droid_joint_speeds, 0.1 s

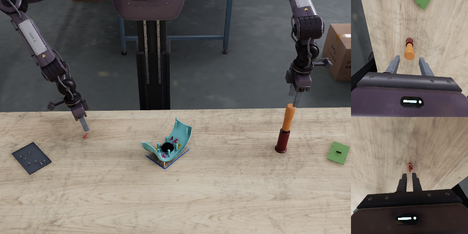R joints 53 68 -105 103 -31 -13 0, 346 -269 50, 11 24 -96, -91 -37 -20, 14. L joints 114 76 -130 81 -74 8 4, 436 533 266, 0 -1 -100, 100 0 0, 53. Torso joints 859. Base. Camera 1567 87 1176, -75 1 -66, 1 100 0

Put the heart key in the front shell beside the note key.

[-0.06, -0.14, 0.00, -0.23, 0.02, 0.18, 0.00, 0.87, 0.00, 0.00, 0.00, 0.00, 0.00, 0.00, 0.00, 0.52, 0.000, 0.000, 0.000, 0.00]
